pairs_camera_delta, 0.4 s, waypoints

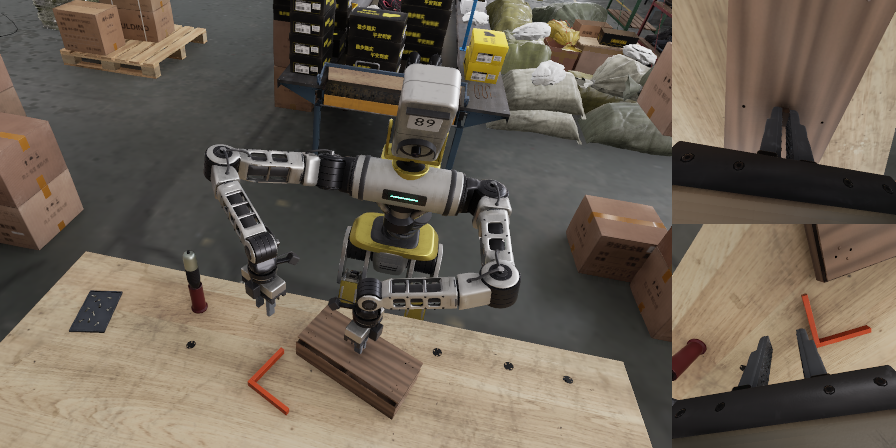R -183 213 1129, -6 76 65, 75 47 -48, 30. L 64 321 1148, -7 76 65, 57 -50 65, 7. Base. Camera 1077, 7 -76 -65

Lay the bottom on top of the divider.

R: position x=+0 y=+0 z=+0 | L: position x=-2 y=+13 z=+11 rotation rx=+0.5 ry=+0.1 rz=-0.1 grip=-7 | base forward=+0 left=+0 turn_left=+0.0
